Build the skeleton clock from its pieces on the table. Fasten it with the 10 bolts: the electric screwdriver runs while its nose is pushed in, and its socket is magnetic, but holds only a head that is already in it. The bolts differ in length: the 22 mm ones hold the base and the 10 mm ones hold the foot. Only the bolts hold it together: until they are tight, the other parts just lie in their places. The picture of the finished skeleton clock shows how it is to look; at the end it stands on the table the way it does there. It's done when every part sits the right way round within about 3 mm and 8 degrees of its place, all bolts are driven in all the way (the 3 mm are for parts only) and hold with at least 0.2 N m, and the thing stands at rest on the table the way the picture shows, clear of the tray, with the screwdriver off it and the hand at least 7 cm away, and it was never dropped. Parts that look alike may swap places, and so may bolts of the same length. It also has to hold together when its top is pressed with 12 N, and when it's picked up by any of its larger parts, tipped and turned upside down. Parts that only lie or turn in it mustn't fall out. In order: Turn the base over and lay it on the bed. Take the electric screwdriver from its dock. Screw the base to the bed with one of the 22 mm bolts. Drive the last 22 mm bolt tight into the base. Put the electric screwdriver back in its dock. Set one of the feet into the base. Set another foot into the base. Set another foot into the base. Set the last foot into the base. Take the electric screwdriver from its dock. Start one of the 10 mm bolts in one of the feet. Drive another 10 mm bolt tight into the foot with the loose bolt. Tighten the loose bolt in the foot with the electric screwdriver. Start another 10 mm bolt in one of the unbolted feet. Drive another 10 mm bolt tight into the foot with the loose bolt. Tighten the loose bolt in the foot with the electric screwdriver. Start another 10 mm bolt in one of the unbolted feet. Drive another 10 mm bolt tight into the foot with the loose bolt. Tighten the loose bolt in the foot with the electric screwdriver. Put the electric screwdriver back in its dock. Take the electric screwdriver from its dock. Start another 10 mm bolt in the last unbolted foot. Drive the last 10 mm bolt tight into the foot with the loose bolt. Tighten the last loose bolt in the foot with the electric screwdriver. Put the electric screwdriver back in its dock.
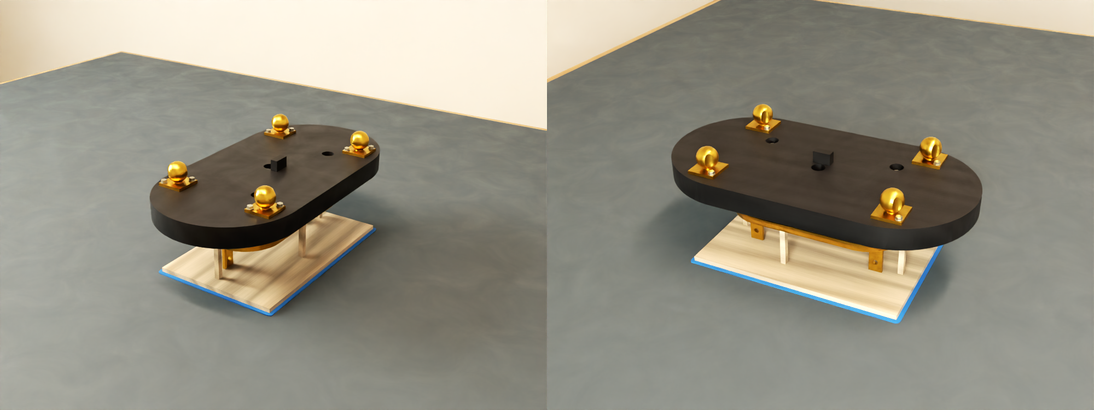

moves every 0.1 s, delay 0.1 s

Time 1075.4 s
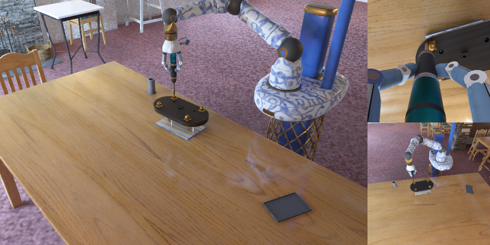C533 R492670627506600502505501400021t500475645i516507645m489505646e566600659

hold
R500501500
hold
R500501500t501533480
R501501499
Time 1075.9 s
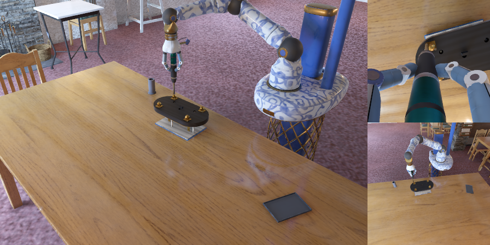C533 R492670627506600502505501400021t500475645i516507645m489505646e566599659

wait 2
R500499500
Rt501533480
Rt501533480
Rt501533480
Rt501533480
Rt501533480
Rt501533480
Rt501533480
Rt501533480
Rt501533480
Rt501533480
Rt501533480m521486484
Rt501533480
Rt501533480
Rt501533480
Rt501533480
Rt501533480
Rt501533480
Rt501533480
Rt501533480
Rt501533480
Rt501533480
Rt501533480
Rt501533480
Rt501533480
Rt501533480
Rt501533480
Rt501533480
Rt501533480
Rt501533480
R500499500t501533480
R500500500t501533480
R500501500t501533480
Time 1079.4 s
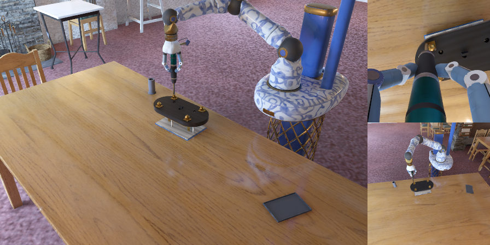C533 R492671627506600502505501400021t500475645i516508645m489505646e566600659

R500502500t501533480
R501502500t501533480
R501502500t501533480i467472468m521486485
R500503500t501533480
R499504500t501533480
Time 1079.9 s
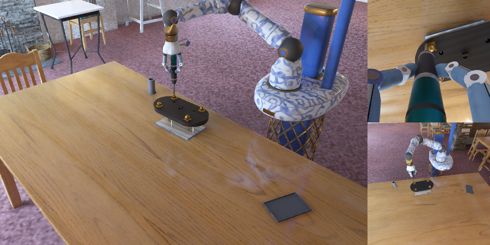C533 R493672627505600502505502400021t500475645i516508645m489505646e566600659

Rt501533480
Rt501533480
R500503499t501533480
Rt501533480
R500502500t501533480
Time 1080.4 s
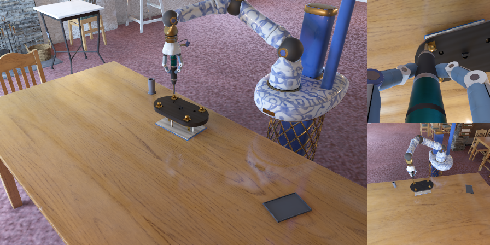C533 R492672627505600502505502400021t500475645i516508645m489505646e566600659

R501502501t501533480
R501502501t501533480
R500502502t501533480
R499502501t501533480
R498502501t501533480
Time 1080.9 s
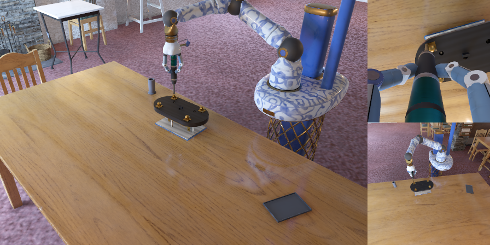C533 R493672627505600502505502400021t500475645i516508645m489505646e566600660

R498502500t501533480
Rt501533480
Rt501533480m520487485
R501501500t501533480
R501502500t501533480
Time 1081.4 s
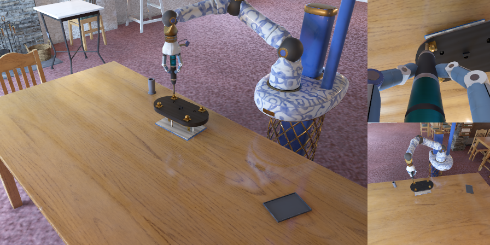C533 R492672627506600502505501400021t500475645i516508645m489505646e566600659

R501503500t501533480
Rt501533480i468471468
R500504500t501533480
R500505500t501533480
R500506500t501533480
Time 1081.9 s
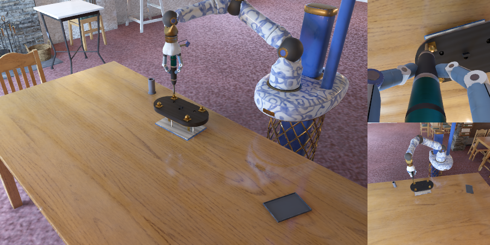C533 R492673627505600502505502400021t500475645i516508645m489505646e566600659

R500506501t501533480
R500506501t501533480
R500506500t501533480
R500506500t501533480m520487486
Rt501533480
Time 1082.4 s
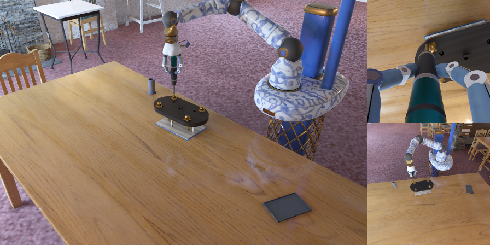C533 R492673627505600502505502400021t500475645i516508645m489505646e566600659

R500507500t501533480
Rt501533480
R500508500t501533480
Rt501533480
R500508501t500531484i463480470m533482469
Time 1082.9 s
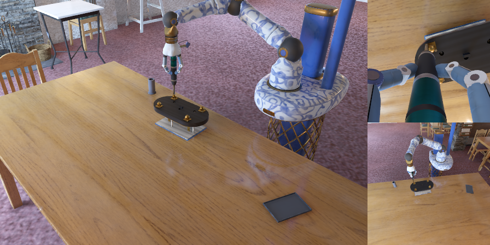C533 R492673627505600502505502400021t500475645i516508645m489505646e566600659

hold
R499509501
hold
R500509500
R500510500
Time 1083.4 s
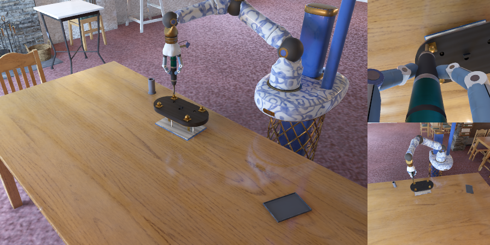C533 R492674627505600502505502400020t500476645i515509645m489505645e566601659

hold
hold
R500510500
hold
hold
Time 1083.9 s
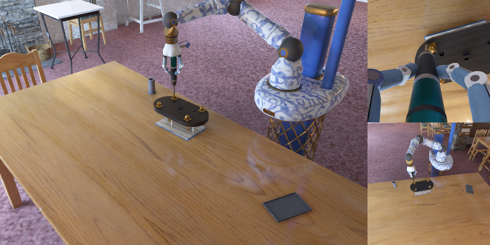C533 R493674627505600502505502400020t500476645i515509645m489505645e566601659

R499510501
hold
hold
Rm526478472
Ri453485469m521477475
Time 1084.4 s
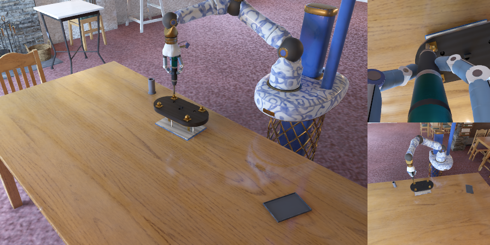C533 R492674627505600502506502400025t500478644i528501646m503511641e566601659

Ri449488468m516476478
Rt500524486m511476481
Rt500517490i443495468m505474485
Rt500517490
Rt500518489m506474485
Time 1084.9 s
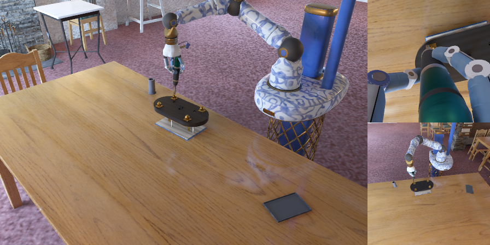C533 R493675627506600503505503400030t500486641i535493645m514515635e566601659

R500505500t500511494i462491483m506487491
R500499499t500501499i496499499m501499499
R499495499t500499500i501500500m499500500
Rt500498500i501500500m498500500
R499499500499500501500t500498500i500500499m498500500
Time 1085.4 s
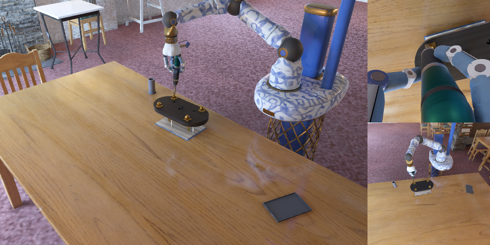C533 R492673627506600502505502400034t500485642i538495646m513516636e566600659

Rt500498500i500500499m498500500
Rt500489502i501505499m483504505
Rt500477504i499518501m463508509
Rt500474504i501520501m457507509
Rt500485503i497516501m471505506
